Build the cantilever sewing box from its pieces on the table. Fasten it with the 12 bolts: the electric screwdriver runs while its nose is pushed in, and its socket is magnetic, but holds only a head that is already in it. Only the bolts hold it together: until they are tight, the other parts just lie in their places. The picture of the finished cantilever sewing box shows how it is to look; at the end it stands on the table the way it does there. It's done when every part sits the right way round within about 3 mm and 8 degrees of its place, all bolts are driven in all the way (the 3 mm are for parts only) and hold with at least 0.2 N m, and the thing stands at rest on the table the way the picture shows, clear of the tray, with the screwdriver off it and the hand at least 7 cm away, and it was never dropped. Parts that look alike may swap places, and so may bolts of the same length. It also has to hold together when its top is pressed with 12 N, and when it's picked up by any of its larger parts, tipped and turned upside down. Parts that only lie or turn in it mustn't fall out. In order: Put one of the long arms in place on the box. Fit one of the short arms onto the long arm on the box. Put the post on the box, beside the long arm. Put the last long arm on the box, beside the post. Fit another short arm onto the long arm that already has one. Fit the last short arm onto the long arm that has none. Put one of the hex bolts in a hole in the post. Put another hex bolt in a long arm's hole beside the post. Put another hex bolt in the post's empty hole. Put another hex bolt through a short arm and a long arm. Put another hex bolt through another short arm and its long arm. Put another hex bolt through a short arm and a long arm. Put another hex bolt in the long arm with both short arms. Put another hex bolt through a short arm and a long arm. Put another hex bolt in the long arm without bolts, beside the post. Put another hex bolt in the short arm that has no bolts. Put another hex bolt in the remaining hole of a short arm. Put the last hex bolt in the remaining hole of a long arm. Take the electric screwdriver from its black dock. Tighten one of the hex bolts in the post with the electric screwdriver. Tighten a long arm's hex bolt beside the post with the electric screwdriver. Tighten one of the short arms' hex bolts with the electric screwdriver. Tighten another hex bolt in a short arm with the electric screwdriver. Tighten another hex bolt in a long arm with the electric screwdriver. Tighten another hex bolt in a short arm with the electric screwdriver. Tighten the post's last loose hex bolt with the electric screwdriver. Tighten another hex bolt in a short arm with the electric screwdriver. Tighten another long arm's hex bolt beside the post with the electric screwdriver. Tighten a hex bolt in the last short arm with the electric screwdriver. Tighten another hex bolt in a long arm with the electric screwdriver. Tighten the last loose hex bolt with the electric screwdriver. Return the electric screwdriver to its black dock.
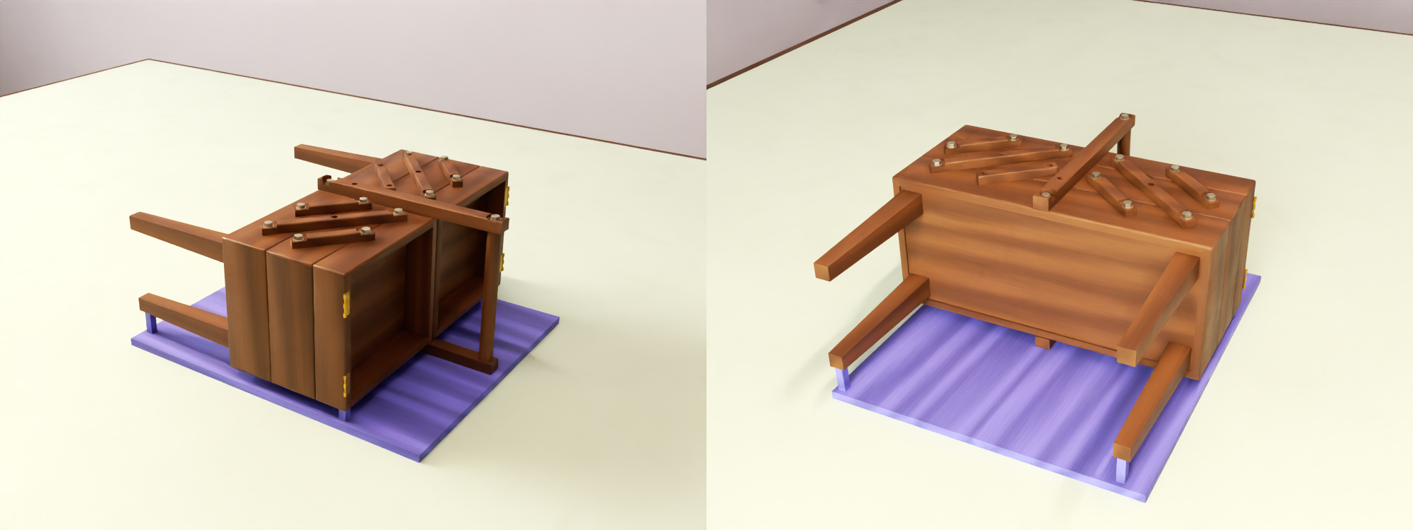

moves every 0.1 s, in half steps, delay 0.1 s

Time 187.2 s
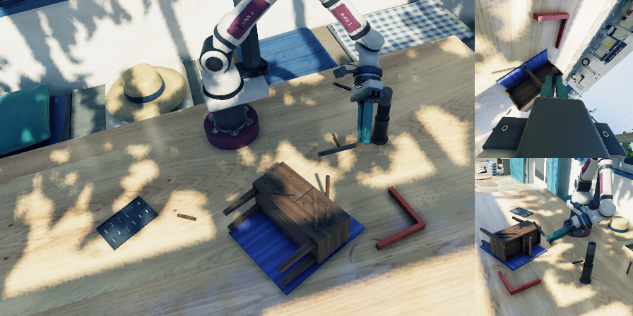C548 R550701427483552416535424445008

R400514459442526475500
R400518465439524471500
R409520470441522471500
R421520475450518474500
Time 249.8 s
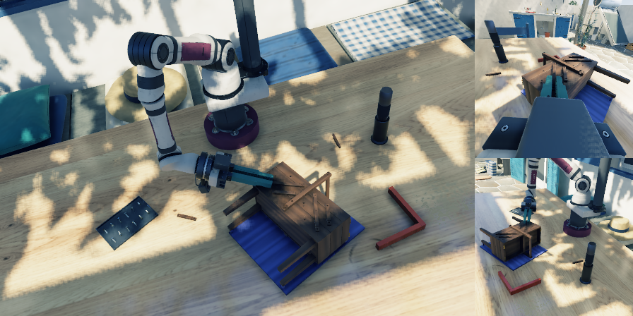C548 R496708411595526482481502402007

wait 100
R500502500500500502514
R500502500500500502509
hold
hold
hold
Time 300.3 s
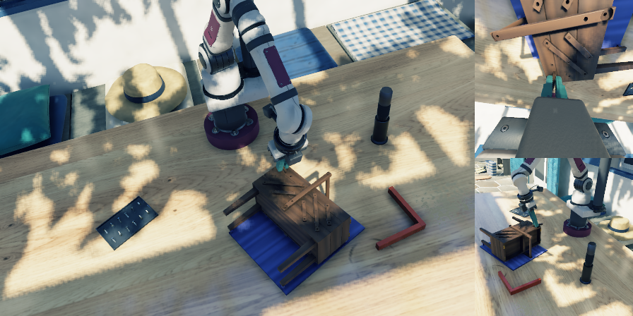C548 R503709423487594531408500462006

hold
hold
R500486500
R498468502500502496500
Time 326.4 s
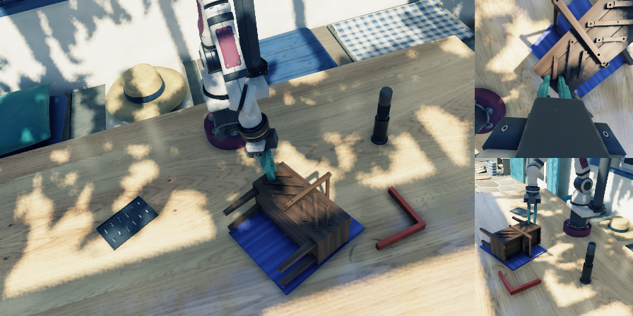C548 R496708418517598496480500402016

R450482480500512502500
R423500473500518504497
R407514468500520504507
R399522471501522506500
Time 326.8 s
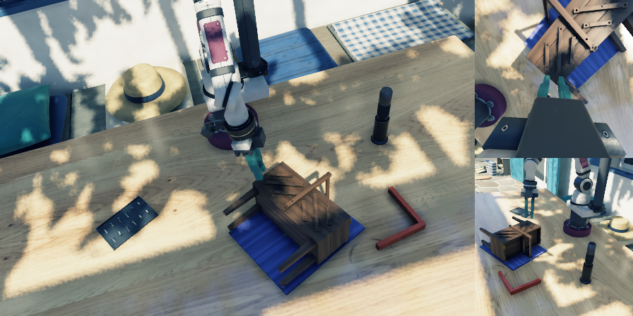C548 R487705415517598495473500404016

R396526479501522506500
R396526485501520506500
R396524487501520506500
R395522491501520506500
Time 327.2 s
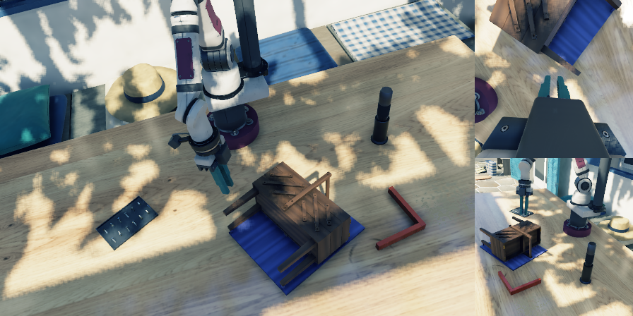C548 R464711409514599494457500410013

R393526497501520508500
R394530503501520508500
R396528507503520506500
R397526511503520506500
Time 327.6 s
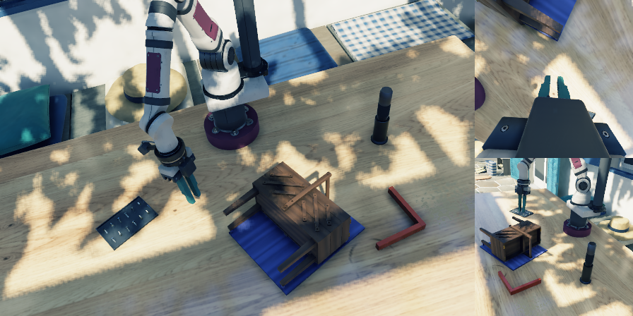C548 R444715409511599493446500416013

R397528515503520506500
R399528521503520506500
R402528525503520506500
R402530529502520504500
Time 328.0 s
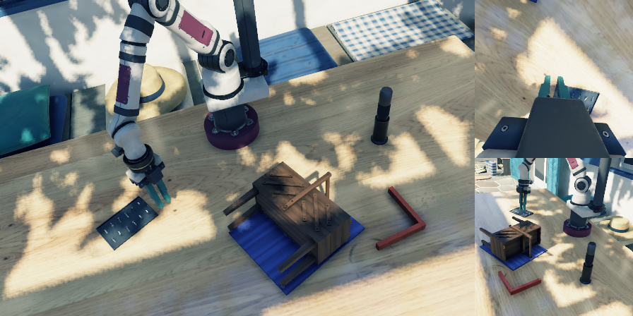C548 R423721411509599493434501425013

R405534535502518504500
R413538538503518506500
R425542537503516506500
R444544529502512504500
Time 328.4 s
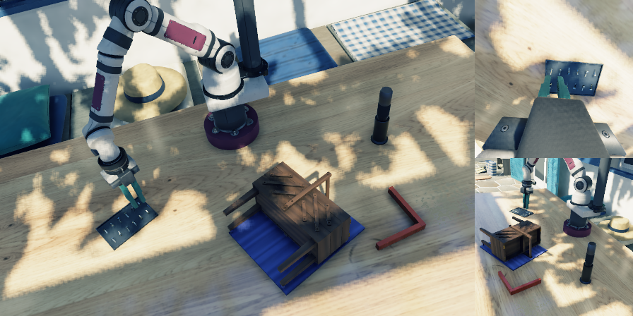C548 R403728418507600493424501435013

R469540517
R488534505
R496524500
R500516500
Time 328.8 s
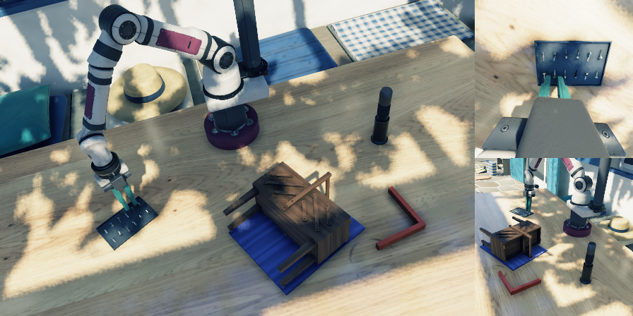C548 R396736422505600494421501439013

hold
hold
hold
hold
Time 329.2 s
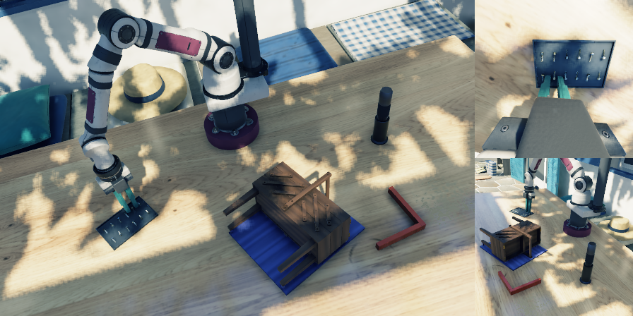C548 R396738422505600494421500439013

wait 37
R500500500500500500487
hold
hold
hold
hold
hold
hold
hold
hold
hold
hold
hold
hold
hold
hold
hold
hold
hold
hold
hold
hold
hold
hold
hold
hold
hold
hold
hold
hold
hold
hold
hold
hold
hold
hold
hold
R502490500
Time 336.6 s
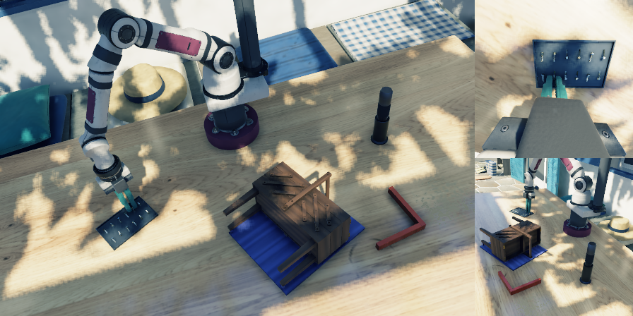C548 R396738422505600494421500439006

R504472502
R518454494501496506500
R542446480503490512500
R563446468506484518500
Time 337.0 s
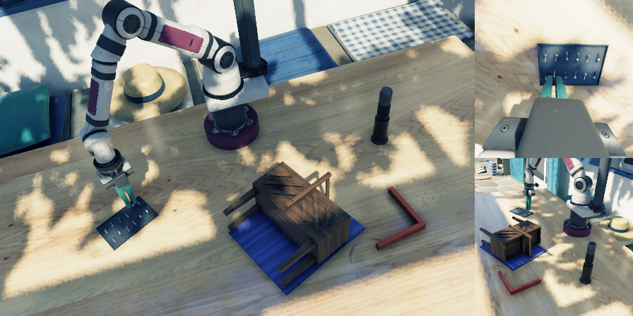C548 R399731421501600494422497437006

R575452461506480520500
R582460456506480522500
R586464454504480522500
R589466458504478524500
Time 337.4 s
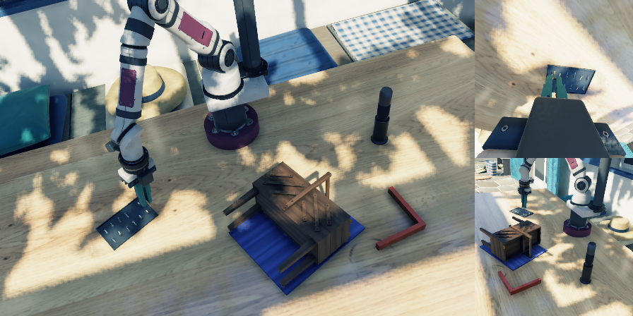C548 R414722413485599498433488427006

R593468464506478524500
R595470467506480524500
R598472469506480524500
R598476473506478524500
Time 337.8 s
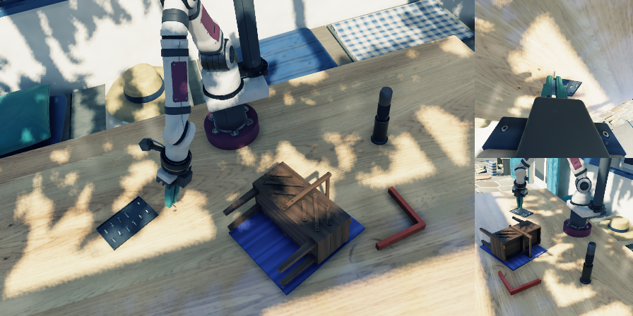C548 R436713405464593498450479416006

R600476477506478524500
R603476481506478526500
R605476487506478528500
R606478493506478528500
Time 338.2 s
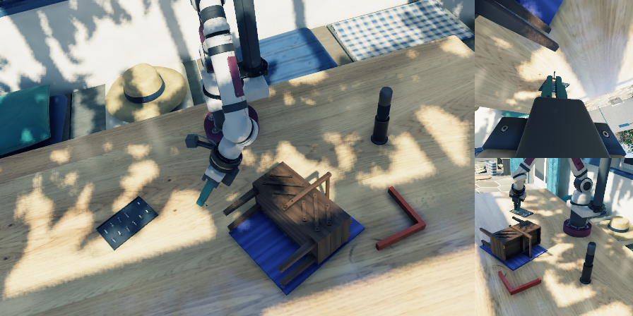C548 R455709401449586495467475409006

R606480497506478528500
R604482501507476530500
R603482505507476530500
R601482511507476532500
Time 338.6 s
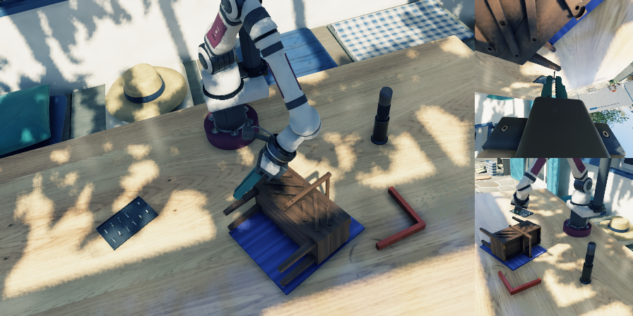C548 R477704401432573488489474404006

R602484517507476532500
R602486521509476533500
R601488525509476535500
R601490529509474537500
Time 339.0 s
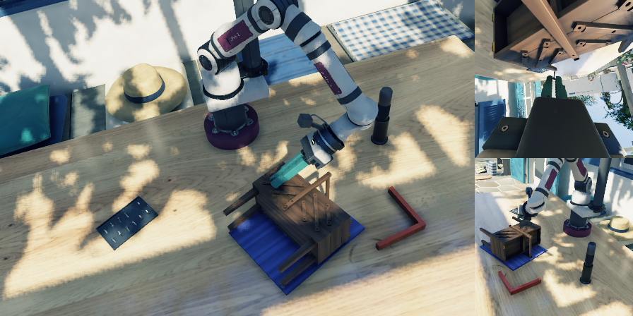C548 R499700405420555478512479403006

R601490529509472537500
R595494530510474539500
R591504530508474539500
R575514525507476534500
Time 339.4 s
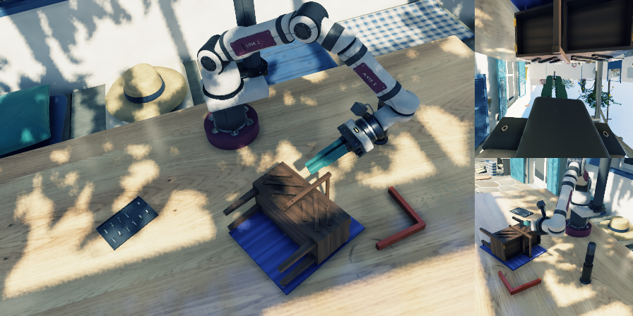C548 R522698412412531463537494407006

R545524512506484522500
R522526500503492512500
R508522497
R502516500
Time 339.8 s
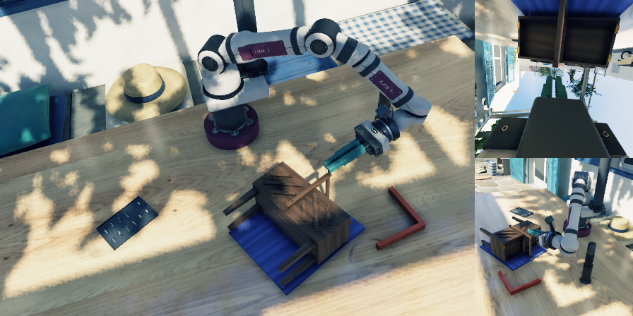C548 R528702413413522457544501410006

R500508500
hold
hold
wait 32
R502502500
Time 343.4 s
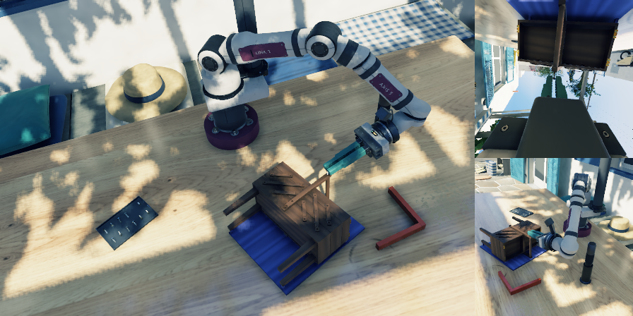C548 R528703413413522457545501411006

R502504500
R502504500
R500504500
R500504500
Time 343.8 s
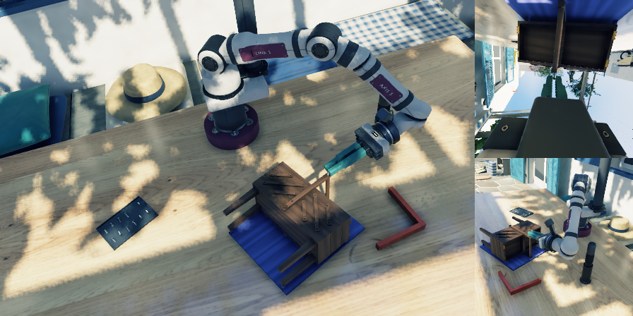C548 R528704413413522457545501411006

hold
hold
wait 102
R500502500
R498504502
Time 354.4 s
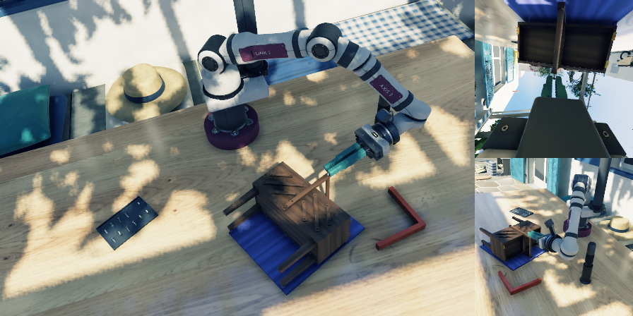C548 R529705413413522457545501411006

R498506502
R500506500500500500514
R500502500500500500506
R500500500
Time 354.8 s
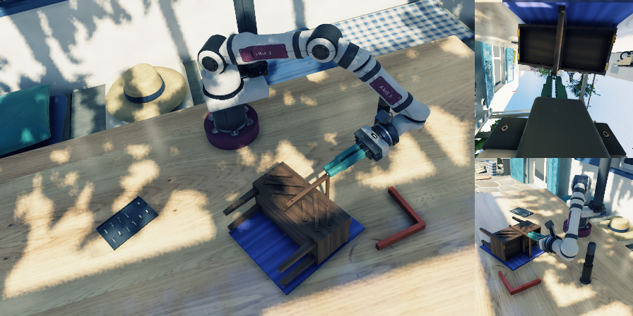C548 R528706413413522457545501411006

hold
R500496500
R496480502500502498500
R484468499499504494500
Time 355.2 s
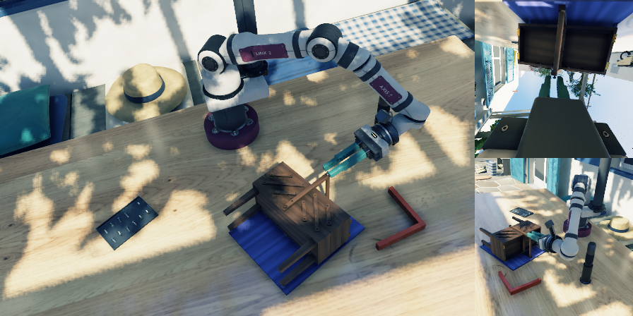C548 R528705413413522457545501410012

R455476490496512482500
R426490481494520472500
R411500474493524468500
R405506472493524468500
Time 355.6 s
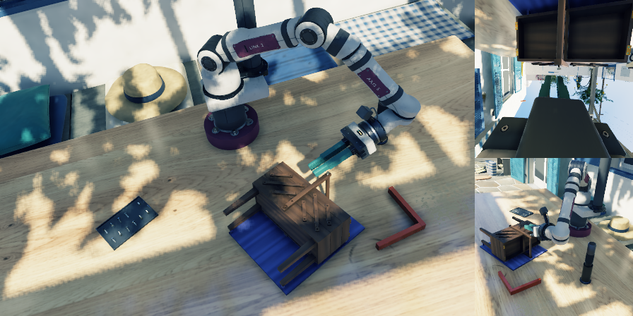C548 R517701411413534464535492407012

R401510473493524468500
R401512473493524470500
R402514477493522470500
R402514481493522470500
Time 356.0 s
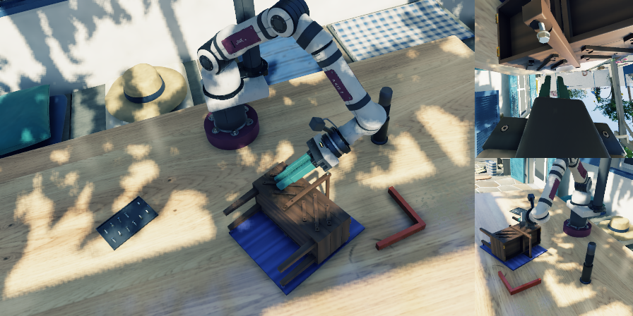C548 R496703405417551477515481403012

R400512487495520470500
R399514491495520470500
R399514495494520472500
R399514497494520472500
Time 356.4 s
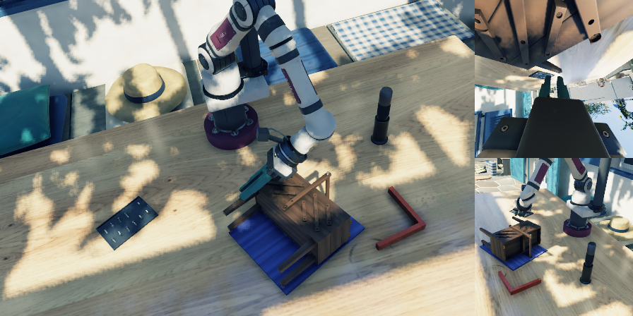C548 R475706402428568486496476403012

R400514501494520472500
R400514503494520474500
R400516507494518474500
R403518513494518474500
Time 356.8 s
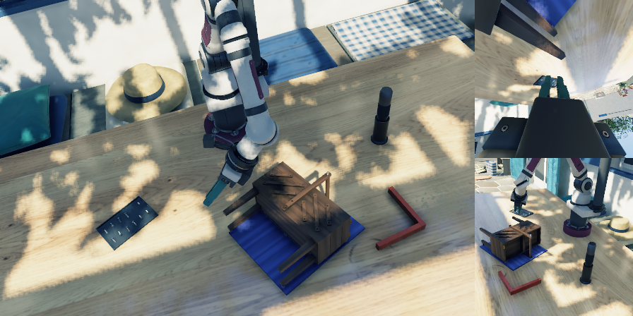C548 R454710402442581493477475406012

R403520517494518474500
R403520517496518474500
R404520523496520474500
R406520524494520474500
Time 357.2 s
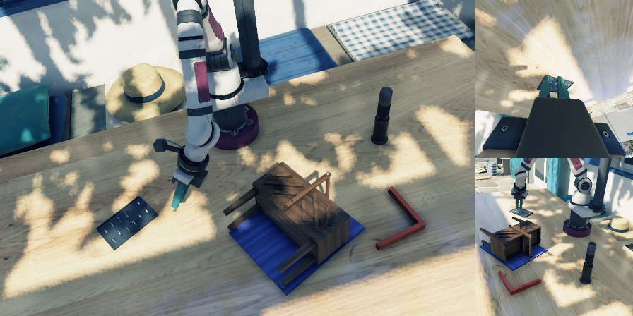C548 R433714405459591497459478411012

R406522528494518474500
R404524531496518474500
R407524534496520474500
R411526536496520474500
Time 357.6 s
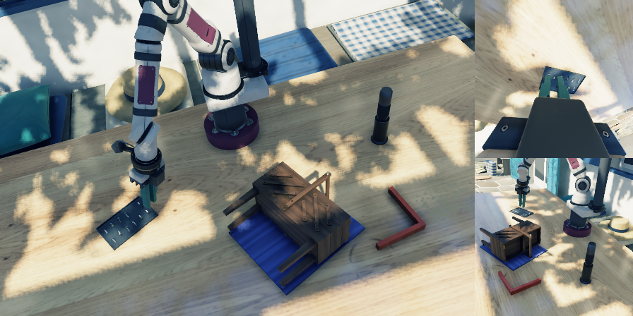C548 R414719412479598498443486419012

R413532538496520474500
R419540533496518474500
R430552520496516476500
R444558507496514482500
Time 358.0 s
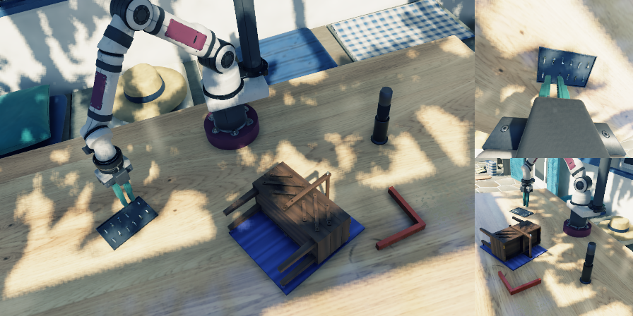C548 R397727418499600496430496428012

R470552499497508490500
R490542495
R498530496
R500518498
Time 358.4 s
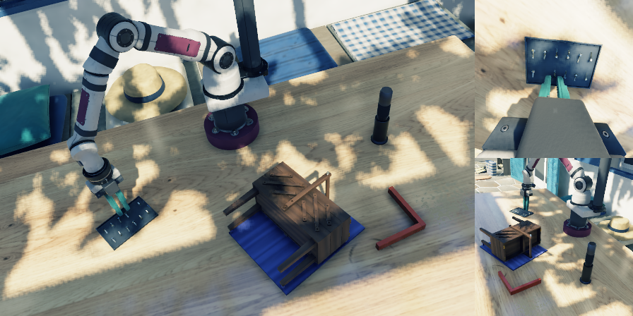C548 R391737418506600494427501432012

R500508500
hold
hold
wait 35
R500500500500500500488
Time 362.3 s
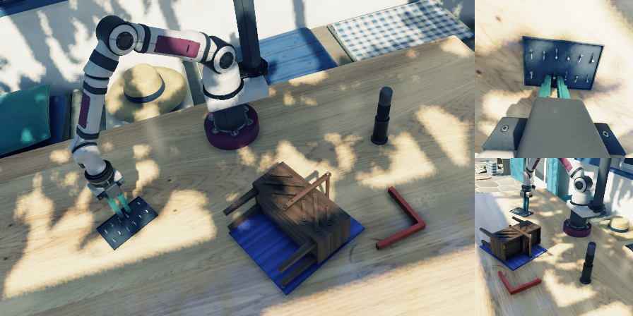C548 R391738418505600494427500432012

hold
hold
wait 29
R500498500
R504484498
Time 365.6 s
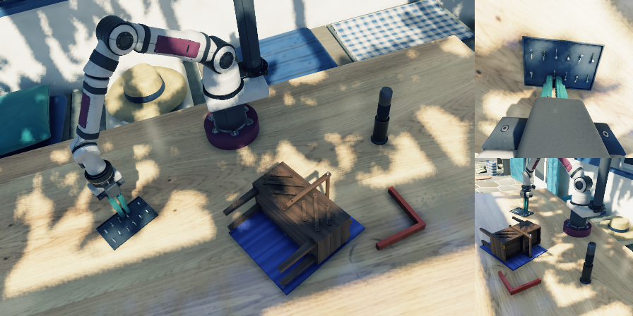C548 R391738418505600494427500432006

R509466493500496502500
R528458479503486510500
R551458465506474518500
R566462456506464522500
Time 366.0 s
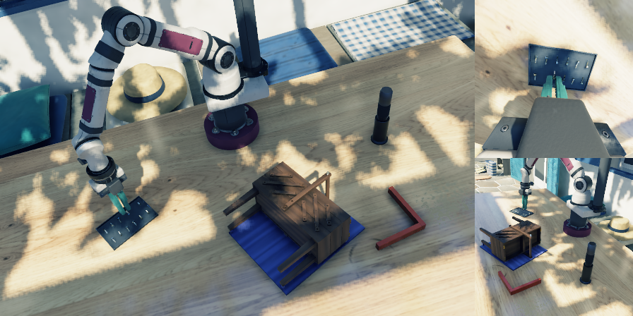C548 R395731415500600496432497427006

R576464451504458526500
R582468449502456526500
R584470450502456526500
R586470454500456528500
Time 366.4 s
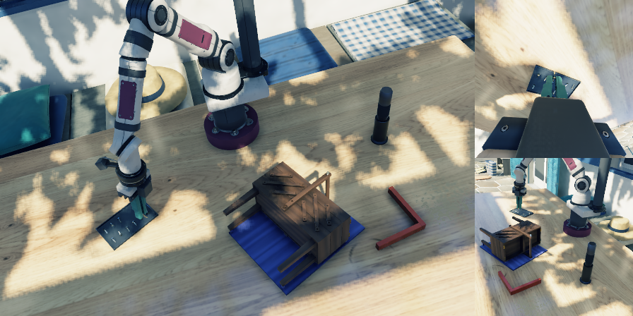C548 R411724405481598496459488410006

R591472458499456528500
R593474462499456528500
R593474468497456528500
R594474472495456529500
